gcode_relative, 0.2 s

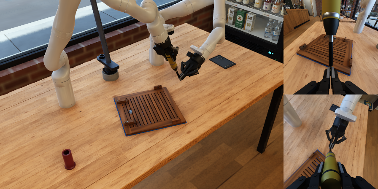R 403 124 1029, -1 44 -90, 94 31 14, 33. L 400 225 869, -2 -86 -51, -100 1 3, 2. Camera 1337 -752 1770, -64 47 -61, 62 79 -4

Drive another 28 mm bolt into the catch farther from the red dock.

T1 G91 G1 X-0.3 Y0.1 Z-0.9 A0.0 B-3.3 C7.1 S23.0
T2 G91 G1 X0.1 Y-0.4 Z-0.4 A0.0 B0.0 C0.0 S0.0
